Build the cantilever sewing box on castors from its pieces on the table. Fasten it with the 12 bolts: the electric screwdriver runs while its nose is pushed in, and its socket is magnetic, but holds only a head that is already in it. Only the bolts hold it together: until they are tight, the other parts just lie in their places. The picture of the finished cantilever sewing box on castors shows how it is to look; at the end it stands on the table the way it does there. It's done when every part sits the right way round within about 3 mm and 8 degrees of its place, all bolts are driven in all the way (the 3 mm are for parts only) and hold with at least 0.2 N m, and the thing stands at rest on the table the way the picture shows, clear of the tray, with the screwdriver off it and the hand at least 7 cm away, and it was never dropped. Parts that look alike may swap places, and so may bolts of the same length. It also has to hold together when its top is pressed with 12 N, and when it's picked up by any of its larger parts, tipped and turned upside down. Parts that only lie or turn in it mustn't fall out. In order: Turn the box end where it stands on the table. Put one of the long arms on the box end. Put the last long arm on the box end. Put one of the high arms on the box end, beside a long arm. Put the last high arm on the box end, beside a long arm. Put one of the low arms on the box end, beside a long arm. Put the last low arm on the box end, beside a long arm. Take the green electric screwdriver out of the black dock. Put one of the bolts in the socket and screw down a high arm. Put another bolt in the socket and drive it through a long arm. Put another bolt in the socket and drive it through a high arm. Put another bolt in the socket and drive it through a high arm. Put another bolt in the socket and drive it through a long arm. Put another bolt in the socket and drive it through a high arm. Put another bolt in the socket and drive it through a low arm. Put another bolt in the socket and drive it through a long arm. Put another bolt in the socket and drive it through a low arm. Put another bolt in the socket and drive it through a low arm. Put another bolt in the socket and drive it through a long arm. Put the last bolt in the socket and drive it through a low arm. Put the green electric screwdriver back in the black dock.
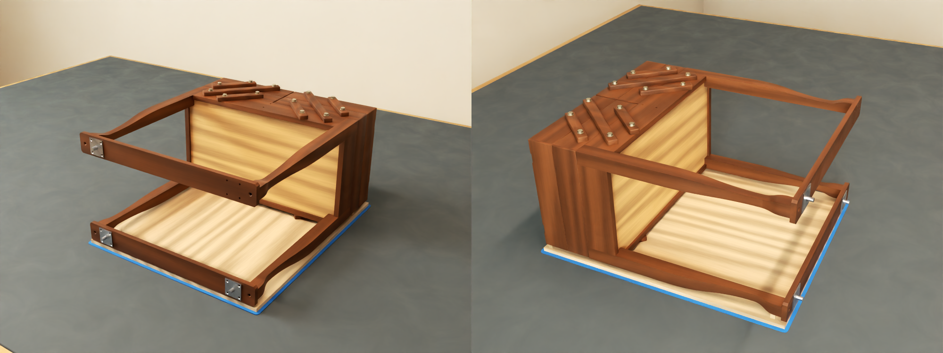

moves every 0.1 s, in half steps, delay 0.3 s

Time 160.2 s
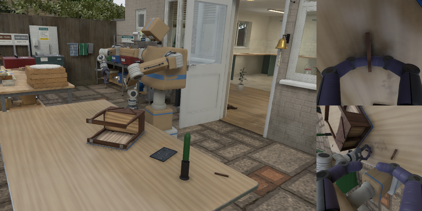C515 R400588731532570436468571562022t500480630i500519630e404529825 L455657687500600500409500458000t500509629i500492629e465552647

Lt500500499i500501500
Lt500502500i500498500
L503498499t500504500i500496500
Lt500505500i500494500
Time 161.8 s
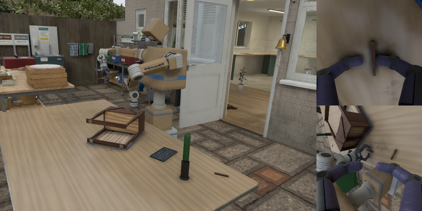C515 R400588731532570436468571562022t500480630i500519630e404530826 L458658685500600500409500458021t500519630i500482630e466552644

L506488501
L501484498
L499482497
L499484497
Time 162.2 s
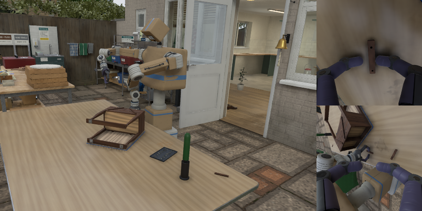C515 R400588731532570436468571562022t500480630i500519630e404530826 L460657685500600500409500458021t500519630i500482630e466552644

hold
hold
hold
hold
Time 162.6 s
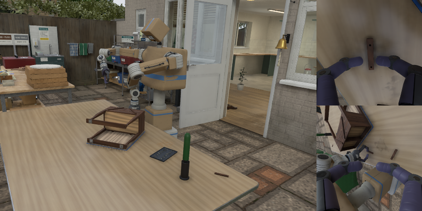C515 R400588731532570436468571562022t500480630i500519630e404530826 L459655685500600500409500458021t500519630i500482630e466550644

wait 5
L502502501
L499508502500498500500
L498512504
L498512504
L499510502
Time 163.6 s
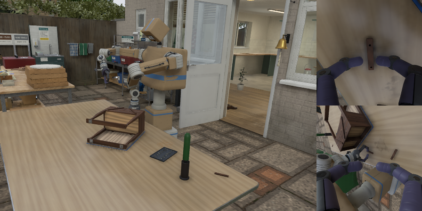C515 R400588731532570436468571562022t500480630i500519630e404530826 L459656685500600500410500457021t500519630i500482630e466551644

L500508500
L503506499
L503504499
hold
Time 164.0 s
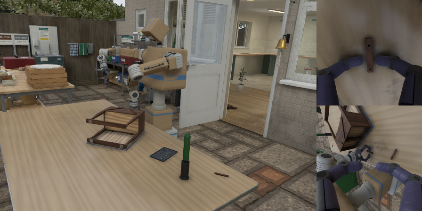C515 R400588731532570436468571562022t500480630i500519630e404530826 L458658686500600500410500457021t500519630i500482630e466553645

L503500499500498500500t500500501
hold
Li500499501
hold
hold
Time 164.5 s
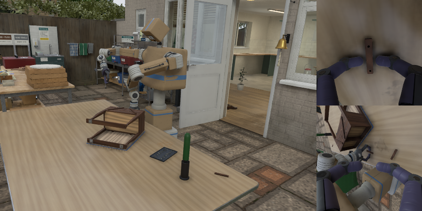C515 R400588731532570436468571562022t500480630i500519630e404530826 L458659686500600500410500456020t500519629i500482630e466554645

Li500500501
Lt500497499i500505498
L503502499t500494497i500509496
Lt500492496i500512494
Lt500494498i500509496
Li500506499
L503498499t500495499i500506498
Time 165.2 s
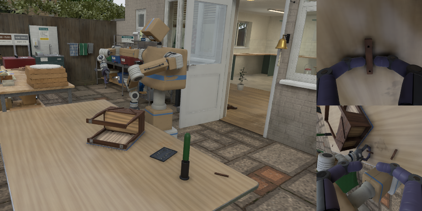C515 R400588731532570436468571562022t500480630i500519630e404530826 L458659686500600500410500456008t500514627i500489627e466554645

L503500499t500494498i500507497
Li500508497
Lt500494498
hold
Li500509496
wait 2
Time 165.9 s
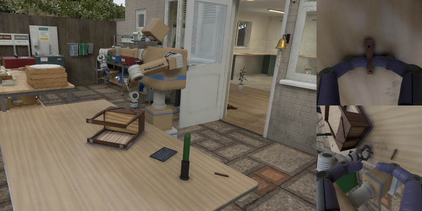C515 R400588731532570436468571562022t500480630i500519630e404530826 L458659686500600500410500456007t500512628i500489628e466554645

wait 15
L503498499
L503496499
L503492499t500493498i500510496
L503488499t500493497i500510495
L504482502i500511494
L504476502t500492496
L502464501
L503452499
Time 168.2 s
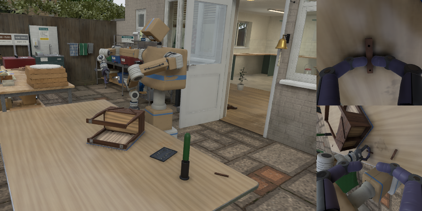C515 R400588731532570436468571562022t500480630i500519630e404530826 L458658686500600500410500456006t500512629i500489629e466552645

L503440493i500512493e496452489
L502428486
L502422481
L503420475
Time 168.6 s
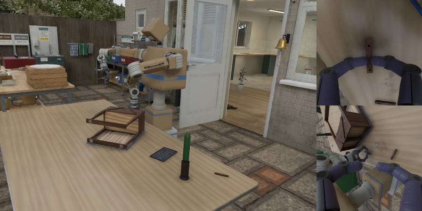C515 R400588731532570436468571562022t500480630i500519630e404529826 L458650686500600500410500456006t500511630i500489630e465545643

L501418474
L500418476
L500420476
L499422473
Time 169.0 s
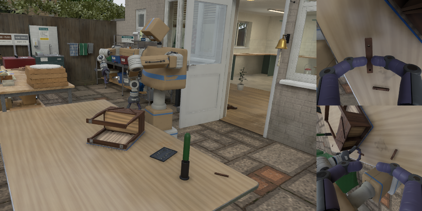C515 R400588731532570436468571562022t500480630i500519630e404529826 L458634681500600500410500456006t500511630i500489630e467532637

L501422470e529434474
L503422469500502500500t500493495
L501438454
L500454436
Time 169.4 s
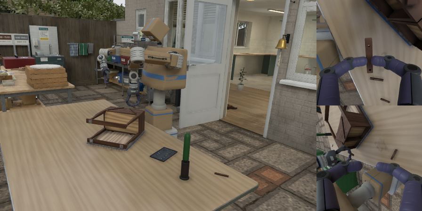C515 R400588731532570436468571562022t500480630i500519630e404529826 L457617676500600500410500456006t500511630i500489630e472519631

L498478422
L498492418499500497500
L499500416500500496500
L500500419502500496500
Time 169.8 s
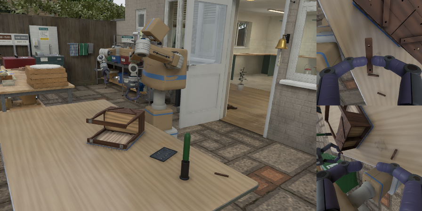C515 R400588731532570436468571562022t500480630i500519630e404530826 L457606666499600500410500457006t500511630i500489630e481512622

L500500419503500493500
L498504422504500491500
L498522437504500491500
L498542460e495524496
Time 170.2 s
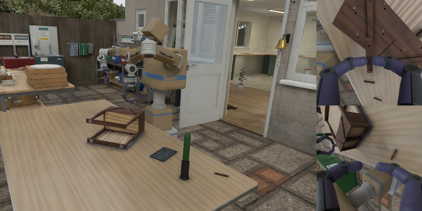C515 R400588731532570436468571562022t500480630i500519630e404530826 L456606649502600502410503457006t500511630i500489630e491513613

L500542480499500497500
L501530494
L503514499
hold
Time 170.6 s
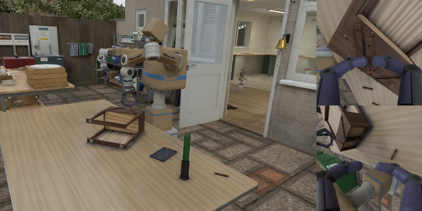C515 R400588730532570436468571563022t500480630i500519630e404530826 L456612637508600504410509457006t500511630i500489630e492518611

hold
L502498501
hold
hold
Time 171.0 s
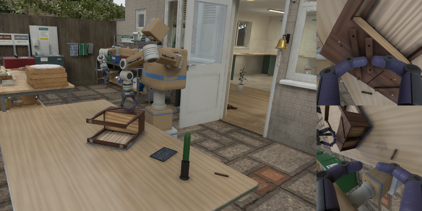C515 R400588730532570436468571563022t500480630i500519630e404530826 L456615637508600504410509457006t500511630i500489630e491519611

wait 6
L502500501
L502504501
L501506503
L501508503
L501506503
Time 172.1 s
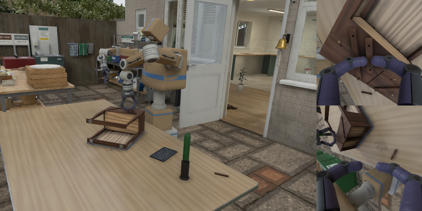C515 R400588730532570436468571563022t500480630i500519630e404530826 L455616637508600504410509457006t500511630i500489630e491519611

L502504501500502500500
hold
L504502500
L504502500
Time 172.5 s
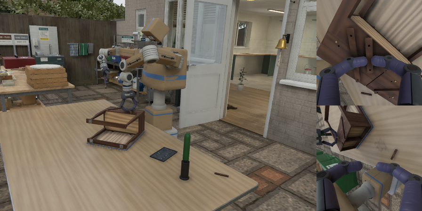C515 R400588730532570436468571563022t500480630i500519630e404530826 L455617637508600504410509457006t500511630i500489630e490520611

L503502499
L503502499
L503504499
Li500511494
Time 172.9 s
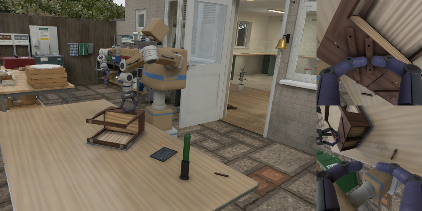C515 R400588731532570436468571562022t500480630i500519630e404530826 L455618637508600504410509458006t500511630i500489630e490521611

L503504499
hold
hold
hold
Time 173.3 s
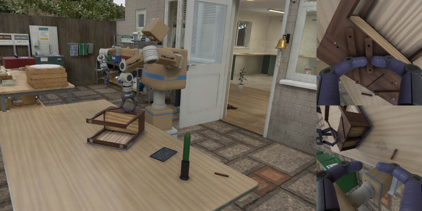C515 R400588731532570436468571562022t500480630i500519630e404530826 L455618637508600504410509458006t500511629i500489629e490521611

Li500512494
hold
Lt500493497
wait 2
L503502499
L503498499
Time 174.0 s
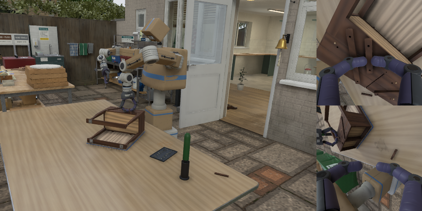C515 R400588731532570436468571562022t500480630i500519630e404530826 L455618637508600504410509458006t500511629i500489629e490521611

L503496499
L503494499i500512493
L503496499t500493495
L503498499
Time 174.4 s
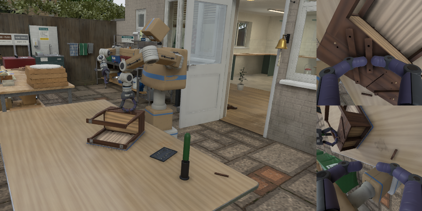C515 R400588730532570436468571563022t500480630i500519630e404530826 L455618637508600504410509458006t500511630i500489630e490521611

L503502499
L503504499
hold
L503502499
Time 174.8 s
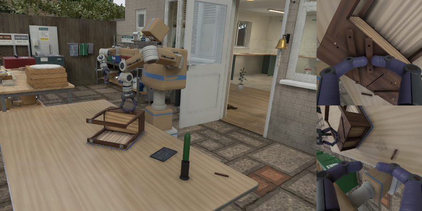C515 R400588730532570436468571563022t500480630i500519630e404530826 L455618637508600504410509458006t500512630i500489630e490521611

hold
hold
hold
hold
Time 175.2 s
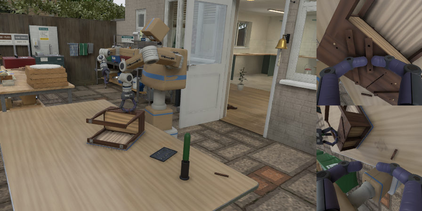C515 R400588731532570436468571562022t500480630i500519630e404530826 L455619637508600504410509458006t500511629i500489630e490521611

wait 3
Lt500493496
Lt500496497i500507496
Lt500499500i500502500
Lt500502500i500498500
Lt500504500i500496500
Lt500505500i500495500
Li500497500
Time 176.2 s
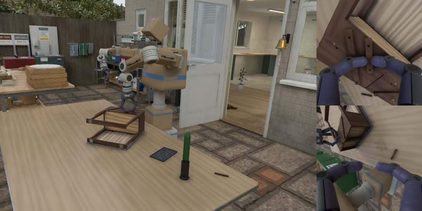C515 R400588731532570436468571562022t500480630i500519630e404530826 L455619637508600504410509458006t500512629i500489630e490521611

hold
Li500499500
L504492502t500501501
L504482500i500499501
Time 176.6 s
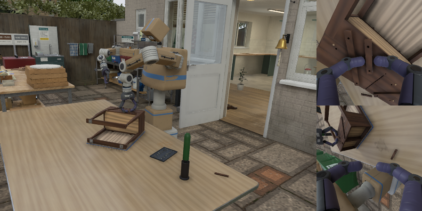C515 R400588730532570436468571563022t500480630i500519630e404530826 L455619636508600504410509458015t500516629i500485630e490521611

L504468500t500502501i500498501
L503456499t500502500i500498501
L500454500t500502500i500497500
L502458501
L501468503t500501500
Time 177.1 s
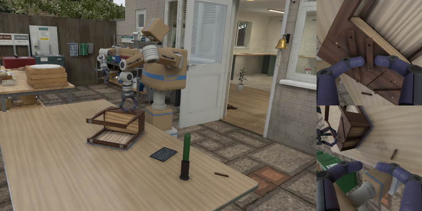C515 R400588730532570436468571563022t500480630i500519630e404530826 L455616636508600504410509458017t500518630i500484630e491520611

L502482501
hold
hold
hold
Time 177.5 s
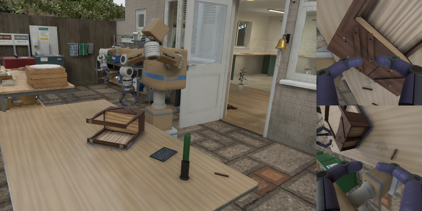C515 R400588730532570436468571562022t500480630i500519630e404530826 L455607637508600504410509458022t500520630i500481630e493514611

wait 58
R502506505504502500500 L501494503503498503500
R501516512511506500500t500501500i500499500 L498492505505498504500
R500532520520510500500 L495488506510498507500
R499546526524514500500 L492484507516500509500
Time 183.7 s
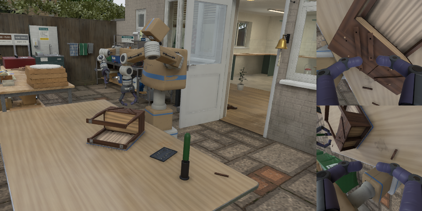C515 R400588731532570436468571563022t500480630i500519630e404530826 L455607637508600504410509458023t500520630i500481630e493515611

R497556531529516500500e493496481 L491480511518500513500
R495560535532518501500 L489476515520498514500
R493560534532520501500 L488476517522498514500
R495560535530520502500 L486476516522498514500
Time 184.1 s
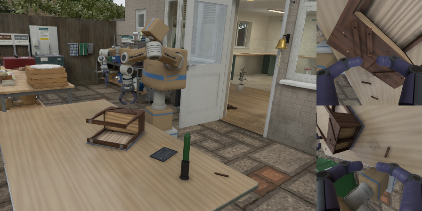C515 R399596735527578444474562574021t500481630i500518630e403529824 L453605638503599512410508458023t500520630i500481630e498515608

R497562536531520505500 L486476516522498514500e529506485
R499564537531520505500 L486476516522498514500
R497564536530520507500 L486478516524498515500
R495564535530522507500 L485480518524498515500
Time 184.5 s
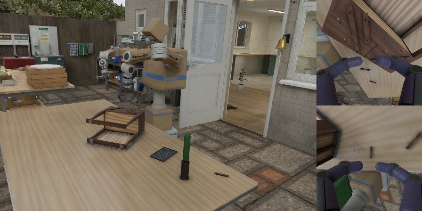C515 R397610743520589460485543589021t500481630i500518630e402531820 L450600642493596527410505457023t500520630i500481630e505517604

R496558533529522509500 L486478516522500514500
R496554533526522510500 L486476516522500514500
R498548530526522510500 L488478517522498514500
R497544525525522512500 L487476518522498514500
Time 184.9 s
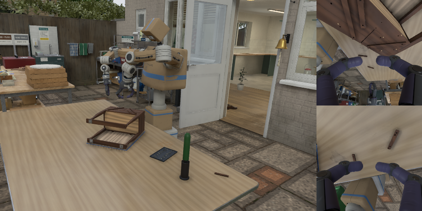C515 R396624750512597478498523597021t500481630i500518630e399534814 L446596646482589542410502457023t500520630i500481630e511520601

R498552519522518510500 L488478517520500514500
R499564513516512507500 L487480514518500513500
R500568509509506504500 L490486513516500509500
R501560503 L495488511512500508500
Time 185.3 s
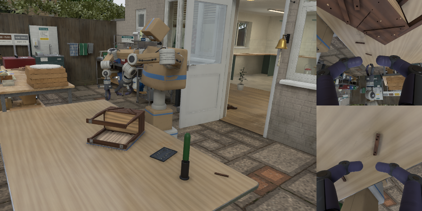C515 R394635756503600494512505599021t500481630i500518630e398539806 L442591649474580554410500457023t500520630i500481630e515523599

R501544503 L499490508508500506500
R501530503 L499492506505500504500
R501516503 L500494504504500502500
L501496503502500501500
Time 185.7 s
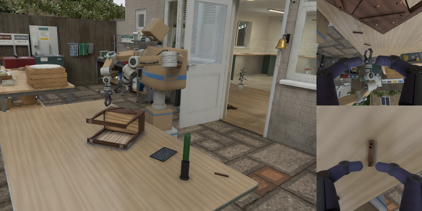C515 R394648758501600500516500599021t500481630i500518630e398547801 L440589652469572562410498457023t500520630i500481630e518526598

hold
hold
hold
hold
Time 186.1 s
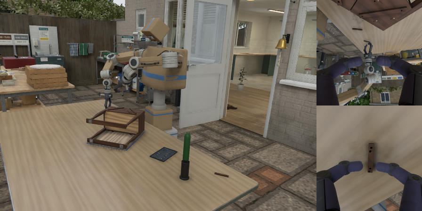C515 R394652758500600500516500599021t500481630i500518630e398548801 L440588652468571563410498457023t500520630i500481630e518526598

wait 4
R504502502
R511510500
R515516500
R517516501e500508491
R514516502
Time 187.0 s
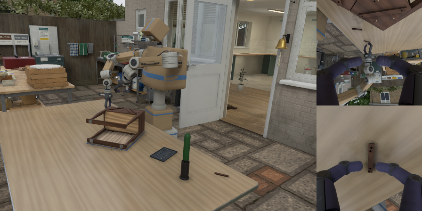C515 R395653758500600500516500599021t500481630i500518630e398549801 L440588652468571563410498457023t500520630i500481630e518526598

R514516504
R510514502
R505512502
R504508502
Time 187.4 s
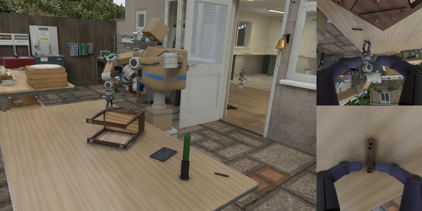C515 R398657758500600500516500599021t500481630i500518630e399551800 L440588652468571563410498457023t500520630i500481630e518527598

R504504502
hold
R501500503
Rt500499500
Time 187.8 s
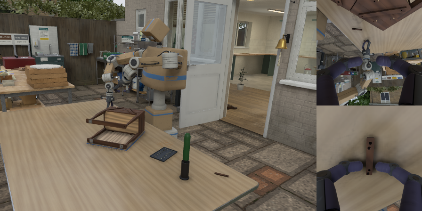C515 R398659758500600500516500599021t500481630i500518630e399552799 L440588652468571563410498457023t500520630i500481630e518527598

hold
Ri500501501
hold
Ri500500501
Rt500502500i500497499
Rt500504499i500494498
Rt500505498i500493497
hold
Rt500502500i500498500
Rt500502500i500497500
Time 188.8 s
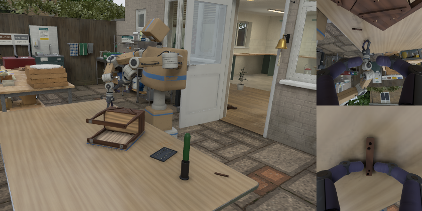C515 R398659758500600500516500599012t500484628i500513628e399553799 L440588652468571563410498457023t500520630i500481630e518527598

Rt500502500
R502498501t500503499i500496499
Rt500502500i500498500
Rt500502500
hold
Rt500502500i500497499
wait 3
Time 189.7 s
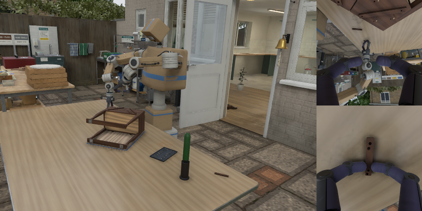C515 R398659758500600500516500599007t500487629i500511629e399553799 L440588652468571563410498457023t500520630i500481630e518527598

hold
Ri500496499
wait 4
L501498503
R502496501 L496500509502496496500
R503492499 L493504516504490491500
R502490501t500503499 L486506526507484485500e473500505
R502486501i500496498 L482508536511478481500t500499500i500501500
R499480502t500504499i500495498 L478510538512476479500
R500472500498500499500t500504498i500494497 L477512540510474478500
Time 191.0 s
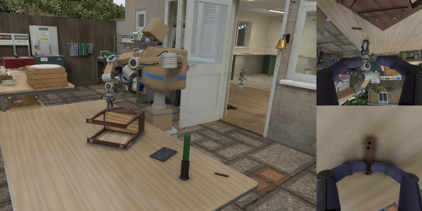C515 R398658758500600500516500599006t500487629i500510629e399552799 L439589654468571563412503453023t500520630i500481630e515527598

R502464496495496498500 L475512541510474478500
R503460493491492496500t500505498i500493497 L475512541513474477500
R507464479485488493500 L475512541513474477500
R514468465482486492500i500493496 L475510541511472476500
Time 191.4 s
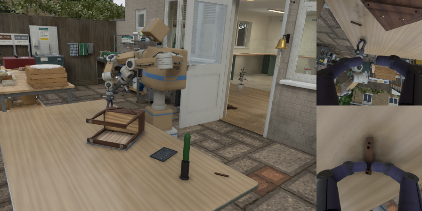C515 R398654757501600499516501599006t500488630i500510630e398549801 L433592662468571563423520439021t500519630i500481630e508529600

R514470454481484494500t500504497 L476510539511472476500
R516470450479482493500 L476512539512474479500
R518470447479482493500 L476512539512474479500
R518470447478484495500 L475512541513474477500e461512524
